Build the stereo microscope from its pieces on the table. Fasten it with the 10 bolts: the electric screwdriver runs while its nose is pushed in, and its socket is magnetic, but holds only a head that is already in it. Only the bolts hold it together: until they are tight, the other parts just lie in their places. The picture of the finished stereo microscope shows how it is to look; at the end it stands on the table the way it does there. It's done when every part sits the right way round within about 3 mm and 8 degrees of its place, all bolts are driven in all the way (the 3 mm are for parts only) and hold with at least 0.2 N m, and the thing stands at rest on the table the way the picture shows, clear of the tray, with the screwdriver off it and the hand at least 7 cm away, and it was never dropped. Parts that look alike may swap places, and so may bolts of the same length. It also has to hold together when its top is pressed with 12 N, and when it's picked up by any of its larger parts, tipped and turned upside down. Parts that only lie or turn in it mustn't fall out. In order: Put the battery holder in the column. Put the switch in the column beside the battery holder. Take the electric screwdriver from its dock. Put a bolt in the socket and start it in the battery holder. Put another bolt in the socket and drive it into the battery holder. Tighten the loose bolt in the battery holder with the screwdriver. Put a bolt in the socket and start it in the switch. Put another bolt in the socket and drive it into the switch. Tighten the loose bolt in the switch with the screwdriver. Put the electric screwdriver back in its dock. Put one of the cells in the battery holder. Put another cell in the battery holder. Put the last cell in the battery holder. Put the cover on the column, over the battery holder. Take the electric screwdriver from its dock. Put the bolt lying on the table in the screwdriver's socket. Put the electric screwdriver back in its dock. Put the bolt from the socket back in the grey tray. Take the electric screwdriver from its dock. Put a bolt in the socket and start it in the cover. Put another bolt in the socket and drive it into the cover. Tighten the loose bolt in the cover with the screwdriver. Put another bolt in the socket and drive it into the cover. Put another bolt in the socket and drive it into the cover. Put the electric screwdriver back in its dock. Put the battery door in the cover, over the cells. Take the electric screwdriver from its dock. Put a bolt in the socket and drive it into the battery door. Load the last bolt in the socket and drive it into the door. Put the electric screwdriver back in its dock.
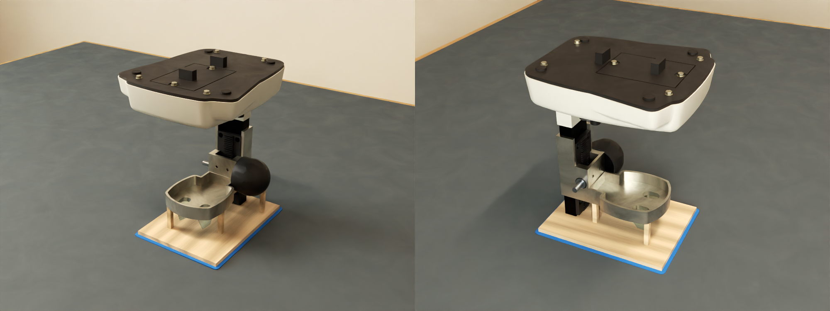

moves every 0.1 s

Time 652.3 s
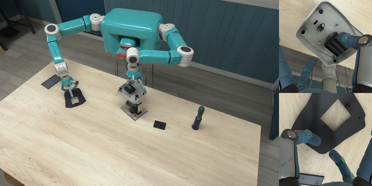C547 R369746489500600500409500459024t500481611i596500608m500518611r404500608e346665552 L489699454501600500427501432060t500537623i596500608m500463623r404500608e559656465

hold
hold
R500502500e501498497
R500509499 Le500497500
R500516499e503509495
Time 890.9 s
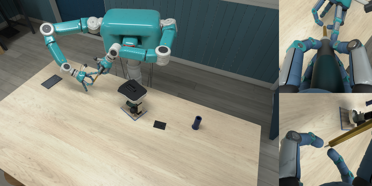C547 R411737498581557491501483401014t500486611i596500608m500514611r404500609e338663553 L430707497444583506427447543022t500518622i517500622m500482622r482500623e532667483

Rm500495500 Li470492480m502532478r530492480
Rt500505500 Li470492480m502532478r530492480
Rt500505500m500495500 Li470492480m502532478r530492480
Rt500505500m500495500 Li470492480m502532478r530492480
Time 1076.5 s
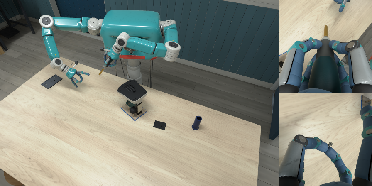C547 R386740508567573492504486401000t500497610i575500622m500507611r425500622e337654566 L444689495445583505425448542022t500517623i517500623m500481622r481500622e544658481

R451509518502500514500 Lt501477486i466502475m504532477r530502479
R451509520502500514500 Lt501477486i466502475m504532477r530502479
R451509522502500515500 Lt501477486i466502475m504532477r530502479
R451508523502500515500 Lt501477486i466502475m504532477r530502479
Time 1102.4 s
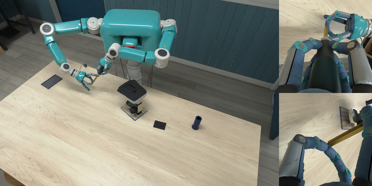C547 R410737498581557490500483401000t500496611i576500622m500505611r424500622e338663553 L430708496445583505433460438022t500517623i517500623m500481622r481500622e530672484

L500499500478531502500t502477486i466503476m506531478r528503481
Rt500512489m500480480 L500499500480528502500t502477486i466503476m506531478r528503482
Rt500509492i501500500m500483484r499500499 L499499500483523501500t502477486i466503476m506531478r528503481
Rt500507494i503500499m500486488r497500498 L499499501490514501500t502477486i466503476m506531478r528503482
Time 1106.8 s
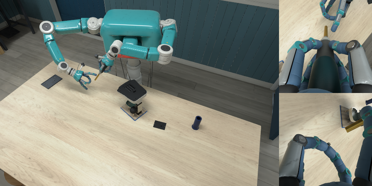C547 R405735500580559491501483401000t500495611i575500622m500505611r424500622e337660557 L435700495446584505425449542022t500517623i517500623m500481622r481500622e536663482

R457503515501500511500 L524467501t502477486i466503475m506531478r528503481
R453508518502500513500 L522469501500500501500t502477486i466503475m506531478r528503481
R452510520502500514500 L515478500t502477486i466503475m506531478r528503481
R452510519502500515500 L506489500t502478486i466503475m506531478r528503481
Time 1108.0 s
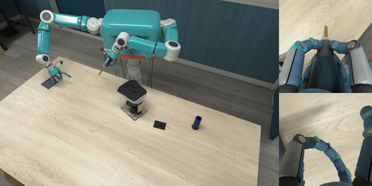C547 R340749521532595496509493401000t500495611i575500622m500505611r424500622e337650574 L444688495445583505426448542022t500517623i517500623m500481622r481500622e544657481

R452509517501500515500 Lt502477486i466503475m507531478r528503481
R451512517502500514500 Lt502478486i466503475m507531478r528503481
R452517518502500514500 Lt502478486i466503475m507531478r528503481
R455520518501500513500 Lt502477486i466503475m507531478r528503481
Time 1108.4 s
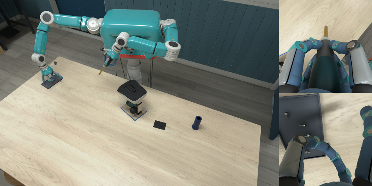C547 R321754527514599498510497401000t500495611i575500622m500505611r424500622e336651574 L444688495445583505426448542022t500517623i517500623m500481622r481500622e544657481

R464519515501500511500e499510491 Lt502477486i466503475m507531478r528503481
R478517509501500507500 Lt502477486i466503475m507531478r528503481
R490513503500500504500 Lt502478486i466503475m507531478r528503481
R496511503 Lt502478486i466503475m507531478r528503481
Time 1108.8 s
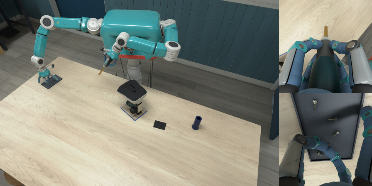C547 R307764532500600500510500400000t500496611i575500622m500505611r424500622e336656571 L444688495445583505426448542022t500517623i517500623m500481622r481500622e544657481

R498508502 Lt502477486i466503475m507531478r528503481
R500507501t500510491i499500501m500482481 Lt502477486i466503475m507531478r528503481
R501506501t500508494i499500501m500485486r498500499 Lt502477486i466503475m507531478r528503481
R501505501t500505496i500500501m500488490r495500498 Lt502478486i466503475m507531478r528503481
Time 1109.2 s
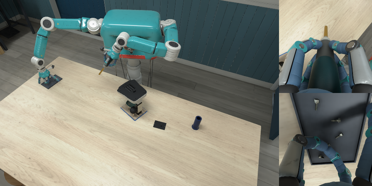C547 R306766532501600499510499400000t500496611i582500618m500505611r424500622e336658569 L444688495445583505426448542022t500517623i517500623m500481622r481500622e544657481

Rt500502498i500500501m500492493r494500497 Lt502478486i466503475m507531478r528503481
Rt500502499i502500499m500493494r492500496 Lt502477486i466503475m507531478r528503481
Ri503500498r491500495 Lt502477486i466503475m507531478r528503481
R500501501i503500498r492500495 Lt502477486i466503475m507531478r528503481
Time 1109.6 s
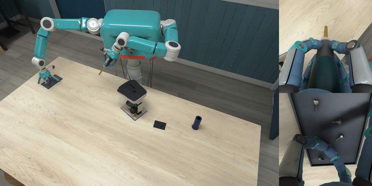C547 R306767532500600500510500400000t500495611i587500616m500505611r416500618e336658569 L444688495445583505426448542022t500517623i517500623m500481622r481500622e544657481

Rt500501499i501500500m500495496r499500499 Lt502478486i466503475m507531478r528503481
Rt500501500i499500501m500499499r503500502 Lt502478486i466503475m507531478r528503481
Rt500499500i497500502m500501500r505500503 Lt502477486i466503475m507531478r528503481
Rt500497500i499500500m500503500 Lt502477486i466503475m507531478r528503481
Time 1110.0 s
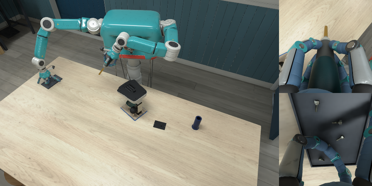C547 R306767533500600500510500400000t500495611i588500615m500506611r415500617e336658569 L444688495445583505426448542022t500517623i517500623m500481622r481500622e544657481

Rt500496500i499500500m500504500r503500502 Lt502477486i466503475m507531478r528503481
Rt500494500m500506500r501500501 Lt502478486i466503475m507531478r528503481
Rt500495500i502500498m500505500r496500497 Lt502478486i466503475m507531478r528503481
Ri504500497m500504500r492500494 Lt502477486i466503475m507531478r528503481
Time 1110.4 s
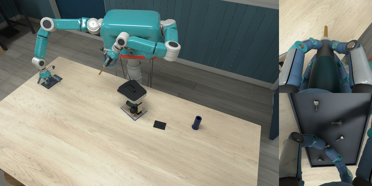C547 R306767533500600500510500400008t500489611i588500614m500510611r414500617e336658569 L444688495445583505426448542022t500517623i517500623m500481622r481500622e544657481

Ri507500495r491500493 Lt502477486i466503475m507531478r528503481
Ri505500497r491500493 Lt502477486i466503475m507531478r528503481
Rt500499500i504500497r495500496 Lt502478487i466503475m507531479r528503482
Lt502478487i466503475m507531479r528503482
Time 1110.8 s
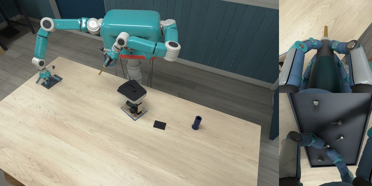C547 R306767532500600500510500400012t500487611i595500609m500513611r404500609e336658569 L444688495445583505426448542022t500517623i517500623m500481622r481500622e544657481

Ri501500499 Lt502477486i466503475m507531478r528503481
Lt502477486i466503475m507531478r528503481
R500497501 Lt502477486i466502475m507531478r528503481
R500493501 Lt502477487i466502475m507531479r528503482
R500489500i502500498 Lt502477487i466502475m507531479r528503482
R498485498 Lt502477486i466502475m507531478r528503481
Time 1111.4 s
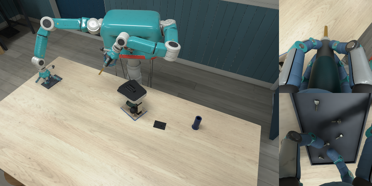C547 R306766532500600500510500401012t500487611i595500610m500513611r404500609e336657570 L444688495445583505426448542022t500517623i517500623m500481622r481500622e544657481

R497483496 Lt502476485i466502474m507531478r528503481
R496484495 Lt502476486i466502475m507531479r528503482
R497487496 Lt502477486i466502475m507531479r528503482
R498492499 Lt502477486i466502475m507531479r528503482
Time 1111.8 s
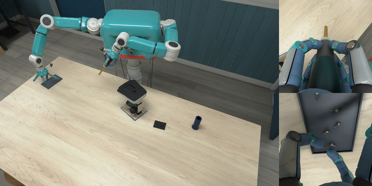C547 R305759530500600500510500400012t500487611i595500610m500513611r404500609e336654571 L444688495445583505426448542022t500517623i517500623m500481622r481500622e544657481

Lt502477486i466502475m507531479r528503482
Lt502477486i466502475m507531479r528503482
Lt502477486i466502475m507531479r528503482
Lt502477486i466502475m507531479r528503482
Lt502477486i466502475m507531479r528503482
Lt502477486i466502475m507531479r528503482
Lt502477486i466502475m507531479r528503482
Lt502477486i466502475m507531479r528503482
Lt502477486i466502475m507531479r528503482
Lt502477486i466502475m507531479r528503482
Lt502477486i466502475m507531479r528503482
Lt502477486i466502475m507531479r528503482
Lt502477486i466502475m507531479r528503482
Lt502477486i466502475m507531479r528503482
Lt502477486i466502475m507531479r528503482
Lt502477486i466502475m507531479r528503482
Lt502477486i466502475m507531479r528503482
Lt502477486i466502475m507531479r528503482
Lt502477486i466502475m507531479r528503482
Lt502477486i466502475m507531479r528503482
Lt502477486i466502475m507531479r528503482
Lt502477486i466502475m507531479r528503482
Lt502477486i466502475m507531479r528503482
Lt502477486i466502475m507531479r528503482
Lt502476486i466502475m507531479r528503482
Lt502476486i466502475m507531479r528503482
Lt502477486i466502475m507531479r528503482
Lt502477486i466502475m507531479r528503482
Lt502477486i466502475m507531479r528503482
Lt502477486i466502475m507531479r528503482
R500499503500502500500 Lt502477486i466502475m507531479r528503482
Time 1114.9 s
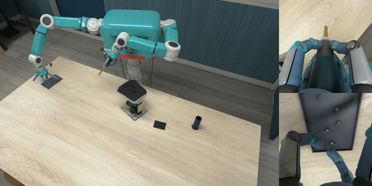C547 R305759530500600500510500400012t500487611i595500610m500513611r404500609e336654571 L444688495445583505426448542022t500517623i517500623m500481622r481500622e544657481

R499499505500503500500 Lt502477486i466502475m507531479r528503482
R499499506500503500500 Lt502477486i466502475m507531479r528503482
R500499505500503500500 Lt502477486i466502475m507531479r528503482
Lt502477486i466502475m507531479r528503482
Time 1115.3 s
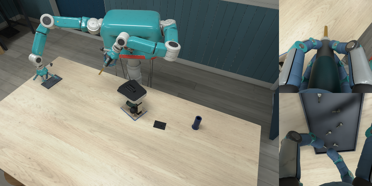C547 R304759532500600500505500400012t500487611i595500610m500513611r404500609e336654572 L444688495445583505426448542022t500517623i517500623m500481622r481500622e544657481

Lt502477486i466502475m507531479r528503482
Lt502477486i466502475m507531479r528502482
R500498501 Lt502477486i466502475m507531479r528502482
Lt502477486i466502475m507531479r528502482
Lt502477486i466502475m507531479r528502482
Lt502477486i466502475m507531479r528502482
Lt502477486i466502475m507531479r528502482
Lt502477486i466502475m507531479r528502482
Lt502477486i466502475m507531479r528502482
Lt502477486i466502475m507531479r528502482
Lt502477486i466502475m507531479r528502482
Lt502477485i466502475m507531479r528502482
Lt502476485i466502475m507531479r528502482
Lt502477486i466502475m507531479r528502482
Lt502478486i466502475m507531479r528502482
Lt502477486i466502475m507531479r528502482
Lt502477486i466502475m507531479r528502482
Lt502477486i466502475m507531479r528502482
Lt502477486i466502475m507531479r528502482
Lt502477486i466502475m507531479r528502482
Lt502477486i466502475m507531479r528502482
Lt502477486i466502475m507531479r528502482
Lt502477486i466502475m507531479r528502482
Lt502477486i466502475m507531479r528502482
Lt502477486i466502475m507531479r528502482
Lt502477486i466502475m507531479r528502482
Lt502477486i466502475m507531479r528502482
Lt502477486i466502475m507531479r528502482
Lt502477486i466502475m507531479r528502482
R500499501 Lt502477486i466502475m507531479r528502482
R501504501 Lt502477486i466502475m507531479r528502482
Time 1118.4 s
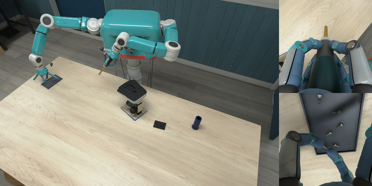C547 R304760532500600500505500400012t500487611i595500610m500513611r404500609e336654572 L444688495445583505426448542022t500517623i517500623m500481622r481500622e544657481

R502509501500499500500 Lt502477486i466502475m507531479r528502482
R503513501 Lt502477486i466502475m507531479r528502482
R504514501 Lt502477486i466502475m507531479r528502482
R503511501 Lt502477486i466502475m507531479r528502482
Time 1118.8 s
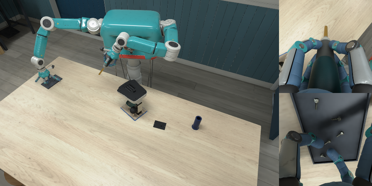C547 R306766532500600500506500400012t500487611i595500610m500513611r404500609e336657570 L444688495445583505426448542022t500517623i517500623m500481622r481500622e544657481

R501507500 Lt502477486i466502475m507531479r528502482
R500504501 Lt502477486i466502475m507531479r528502482
R500502502 Lt502477486i466502475m507531479r528502482
R500501502 Lt502477486i466502475m507531479r528502482
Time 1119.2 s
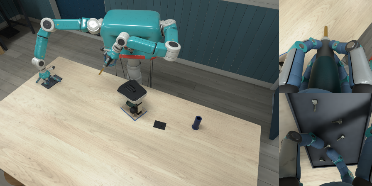C547 R306768532500600500506500400012t500487610i595500610m500512611r404500609e336659569 L444688495445583505426448542022t500517623i517500623m500481622r481500622e544657481

Rt500500501 Lt502477486i466502475m507531479r528502482
Lt502477486i466502475m507531479r528502482
R500500501m500501501 Lt502477486i466502475m507531479r528502482
Rt500500501m500500501 Lt502477486i466502475m507531479r528502482
Rt500504501m500496501 Lt502477486i466502475m507531479r528502482
Lt502477486i466502475m507531479r528502482
Rt500504501m500496501 Lt502477486i466502475m507531479r528502482
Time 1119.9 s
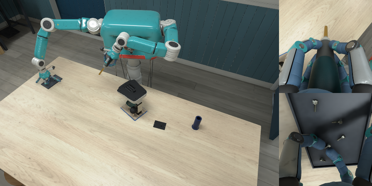C547 R306768533500600500506500400007t500490610i595500610m500511610r404500609e336659569 L444688495445583505426448542022t500517623i517500623m500481622r481500622e544657481

Rt500504501m500496501 Lt502477486i466502475m507531479r528502482
Rt500504501m500496501 Lt502477486i466502475m507531479r528502482
Rt500504501m500496501 Lt502477486i466502475m507531479r528502482
Rt500500499i501500499m500499499 Lt502477486i466502475m507531479r528502482
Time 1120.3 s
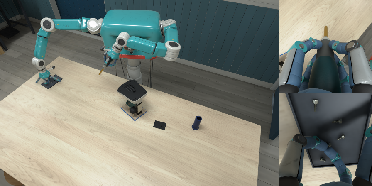C547 R306767533500600500506500400000t500495611i595500610m500506611r404500609e336659569 L444688495445583505426448542022t500517623i517500623m500481622r481500622e544657481

Rt500501498i499500501m500496497r502500502 Lt502477486i466502475m507531479r528502482
Ri497500502m500496496r504500504 Lt502477486i466502475m507531479r528502482
Rt500503499i496500503m500496498r505500505 Lt502477486i466502475m507531479r528502482
Rr505500504 Lt502477486i466502475m507531479r528502482
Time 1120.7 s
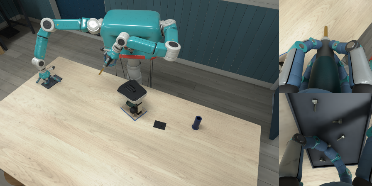C547 R306768532500600500506500400000t500494610i592500612m500506610r407500611e336659569 L444688495445583505426448542022t500517623i517500623m500481622r481500622e544657481

Ri495500504r504500503 Lt502477486i466502475m507531479r528502482
Ri494500504 Lt502477486i466502475m507531479r528502482
Lt502477486i466502475m507531479r528502482
Ri497500502 Lt502477486i466502475m507531479r528502482
Ri496500503m500495497 Lt502477486i466502475m507531479r528502482
Ri495500503 Lt502477486i466502475m507531479r528502482
Ri496500503 Lt502477486i466502475m507531479r528502482
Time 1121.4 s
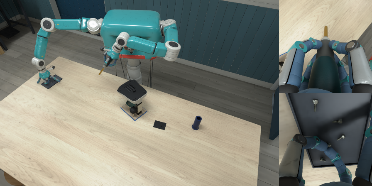C547 R306768532500600500506500400000t500495611i589500615m500506611r411500615e336659569 L444688495445583505426448542022t500517623i517500623m500481622r481500622e544657481

Lt502477486i466502475m507531479r528502482
Ri496500503 Lt502477485i466502474m507531479r528502481
Ri497500502 Lt502477485i466502474m507531479r528502481
Ri498500501 Lt502477486i466502475m507531479r528502482
Lt502477486i466502475m507531479r528502482
Ri497500502 Lt502477486i466502475m507531479r528502482
Ri495500503 Lt502477486i466502475m507531479r528502482
Lt502477486i466502475m507531479r528502482
Lt502477486i466502475m507531479r528502482
Ri495500503 Lt502477486i466502475m507531479r528502482
Lt502477486i466502475m507531479r528502482
Rt500503498i496500503m500494497 Lt502477486i466502475m507531479r528502482
Ri497500502r498500499 Lt502477486i466502475m507531479r528502482
R500499501i498500501 Lt502477486i466502475m507531479r528502482
R500496501i499500501m500494496r498500498 Lt502477486i466502475m507531479r528502482
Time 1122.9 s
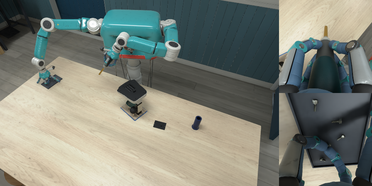C547 R306768532500600500506500400000t500495611i588500615m500506611r411500614e336659569 L444688495445583505426448542022t500517623i517500623m500481622r481500622e544657481

R501491501t500504497 Lt502477486i466502474m507531479r528502482
R503483499m500493495r500500499 Lt502477486i466502474m507531479r528502482
R510477496500500498500t500505496i498500501m500492494r503500502 Lt502477486i466502475m507531479r528502482
R523473492499499494500t500506496i499500501r505500503 Lt502477486i466502475m507531479r528502482
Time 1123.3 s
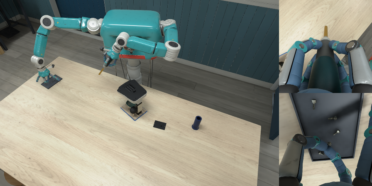C547 R308762532501600500506500400000t500495611i587500616m500506611r411500614e336655572 L444688495445583505426448542022t500517623i517500623m500481622r481500622e544657481

R536474488498499490500t500506495i498500501m500491492r504500503 Lt502477486i466502475m507531479r528502482
R543478486498500488500t500507495i498500501m500490492r504500503 Lt502477486i466502474m507531479r528502482
R547484484499500487500t500507494i499500500m500489491r504500503 Lt502477486i466502474m507531479r528502482
R550488484499499486500t500508494i497500501m500488490r505500503 Lt502477486i466502475m507531479r528502482
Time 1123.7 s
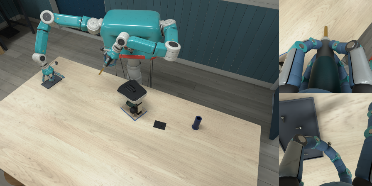C547 R323754527515599498506497400000t500495611i585500617m500506611r415500617e337650575 L444688495445583505426448542022t500517623i517500623m500481622r481500622e544657481

R552489484498499486500t500508493i496500502 Lt502477486i466502475m507531479r528502482
R552489485498500486500i495500503m500487489 Lt502477486i466502475m507531479r528502482
R550490484498500486500t500509493i496500502m500486488r503500502 Lt502477486i466502474m507531479r528502482
R549491482498499486500t500509492i495500502m500485487r504500502 Lt502477486i466502474m507531479r528502482
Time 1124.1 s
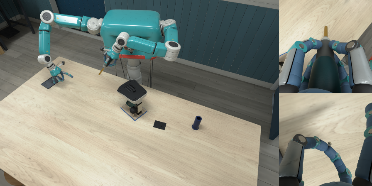C547 R348749519537593496506493400000t500495611i580500619m500506611r419500619e337650574 L444688495445583505426448542022t500517623i517500623m500481622r481500622e544657481

R548491481498499486500i496500502 Lt502477486i466502475m507531479r528502482
R548489483498500486500i497500502e500503487 Lt502477486i466502475m507531479r528502482
R549489485498500486500r502500501 Lt502477486i466502475m507531479r528502482
R552490485498500487500t500508494m500487490 Lt502477486i466502474m507531479r528502482
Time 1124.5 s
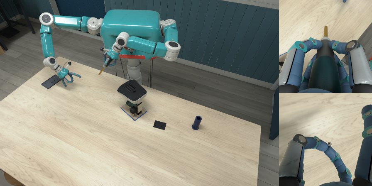C547 R370745511555583494505489401000t500496611i577500621m500506611r423500621e337652568 L444688495445583505426448542022t500517623i517500623m500481622r481500622e544657481

R554491486498500486500t500505496i501500499m500491493r499500500 Lt502477486i466502474m507531479r528502482
R554490485498499486500t500503498i505500497m500495496r495500497 Lt502477486i466502475m507531479r528502482
R553489484498499486500i508500496r493500496 Lt502477486i466502475m507531479r528502482
R551489484498500487500i509500495r492500495 Lt502477486i466502475m507531480r528502482
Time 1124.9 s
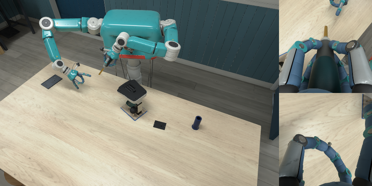C547 R394741504571570492503486401000t500496611i580500620m500505611r420500620e337657560 L444688495445583505426448542022t500517623i517500623m500481622r481500622e544657481

R546490486498500488500i507500496r493500496 Lt502477486i466502474m507531479r528502482
R535492490498500490500 Lt502477486i466502474m507531479r528502482
R524493493498500492500i503500498r497500498 Lt502477486i466502475m507531479r528502482
R512496497 Lt502477486i466502475m507531479r528502482
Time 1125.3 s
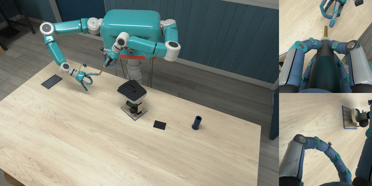C547 R410738499581558491501483401000t500496611i587500616m500505611r413500616e338663554 L444688495445583505426448542022t500517623i517500623m500481622r481500622e544657481

Rm500495496 Lt502477486i466501475m507531479r528502482
Lt502477486i466501474m507531479r528502482
Lt502477486i466501474m507531479r528502482
Lt502477486i466501475m507531479r528502482
R500498501r499500500 L500498501t502477486i466501475m507531479r528502482
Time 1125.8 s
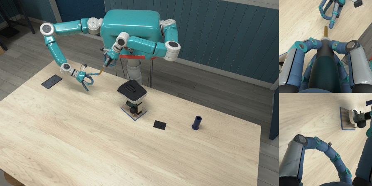C547 R411738499581557491501483401000t500496610i587500615m500505611r412500615e338663553 L444688495445583505426448542022t500517623i517500623m500481622r481500622e544657481

Ri501500499r499500499 L496504501t502477486i466501475m507531479r528502482
Ri502500499r499500499 L490512502t502477486i466501475m507531479r528502482
Rr497500498 L484521503t502477486i466501475m507531479r528502482
L480527504t502477486i466501475m507531479r528502482
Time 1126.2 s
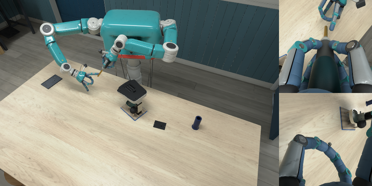C547 R411738499581557491501483401000t500496610i589500614m500505611r413500616e338663553 L441692495445583505426448542022t500517623i517500623m500481622r481500622e540660481

L481527505t502477486i466501475m507531479r528502482
L484522504t502477486i466501475m507531479r528502482
Ri501500499 L489514503t502477486i466501475m507531479r528502482
L494506501t502477486i466501475m507531479r528502482
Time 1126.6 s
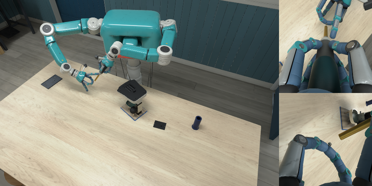C547 R411738499581557491501483401000t500496610i590500614m500505611r409500613e338663553 L433705496445583506426448542022t500517623i517500623m500481622r481500622e534666482

L498501500t502477486i466501474m507531479r528501482
Lt502477486i466501474m507531479r528501482
R500498501 Lt502477486i466501475m507531479r528501482
Lt502477486i466501475m507531479r528501482
Lt502477486i466501475m507531479r528501482
Lt502477485i466501474m507531479r528501482
Rt500501499i501500499m500497498r497500497 Lt502477485i466501474m507531479r528501482
